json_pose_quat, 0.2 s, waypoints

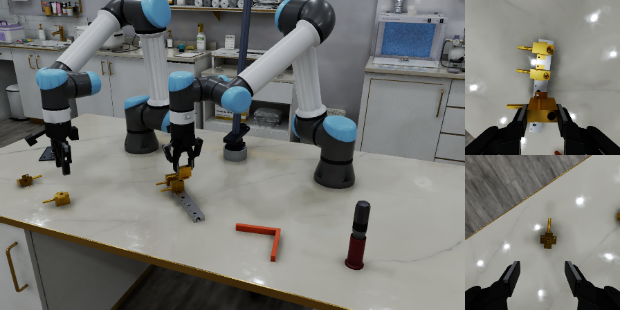R 572 -369 142, 5 -3 -100, -53 -85 0, 68. L 406 -26 133, -1 -1 -100, -81 58 0, 42. Camera 1453 545 674, -86 -33 -39, -36 93 1
{"right": {"position": [0.572, -0.369, 0.142], "rotation": [0.007, 0.961, -0.274, 0.027], "gripper": 0.068}, "left": {"position": [0.406, -0.026, 0.133], "rotation": [0.006, 0.458, -0.889, 0.005], "gripper": 0.042}}

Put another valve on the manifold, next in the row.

{"right": {"position": [0.576, -0.385, 0.127], "rotation": [0.011, 0.952, -0.304, 0.030]}, "left": {"position": [0.418, -0.027, 0.120], "rotation": [0.001, 0.414, -0.910, 0.001], "gripper": 0.032}}
